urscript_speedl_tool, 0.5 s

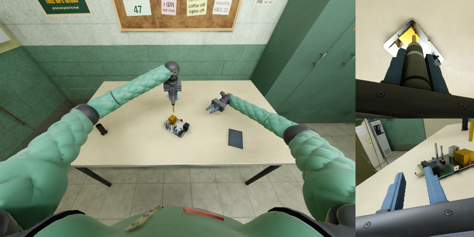R 234 612 632, -81 5 -58, -58 0 81, 31. L -34 515 657, 0 100 3, 100 0 1, 29. Base. Head -1 47. Camera 733, 0 74 67, 100 0 0

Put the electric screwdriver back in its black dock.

speedl(in_tool([0.000, 0.000, 0.001, 0.00, 0.00, 0.00]), a=5) # right
rq_move(184) # right
speedl(in_tool([-0.043, -0.181, -0.026, 0.00, 0.00, 0.00]), a=5) # left
rq_move(254) # left
set_base([0.000, 0.000, 0.000])
set_head([0.00, 0.00])
